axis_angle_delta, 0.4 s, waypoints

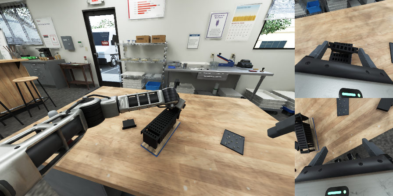R 347 -281 291, 42 0 -91, -31 -94 -14, 108. L 660 -13 192, 82 -18 -55, -35 -90 -24, 93. Base. Camera 129 22 475, 87 22 -45, 24 -97 0

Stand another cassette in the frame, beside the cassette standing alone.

right position: 0.0 0.0 0.0
left position: 1.0 0.0 -0.5; rotation: -0.27 0.96 0.01 8.4; gripper: 8.0
base: 0.0 0.0 0.0
